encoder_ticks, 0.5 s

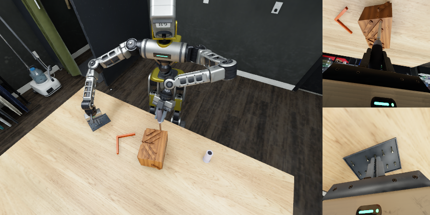R joints 59 58 -80 71 -101 69 -32, 469 -422 17, 0 -1 -100, 71 -70 1, 3. L joints 111 35 -107 111 -104 63 -115, 498 81 283, 50 -16 -85, 30 96 0, 29. Torso joints 426. Base. Camera 969 240 1000, -60 -18 -78, -25 97 -3
2716,2704,1142,2850,900,2837,1685,3,3316,2446,829,3315,863,2770,734,29,426,0,0,2048

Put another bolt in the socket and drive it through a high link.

2718,2696,1142,2844,898,2839,1687,7,3312,2441,829,3304,861,2765,726,20,426,0,0,2048
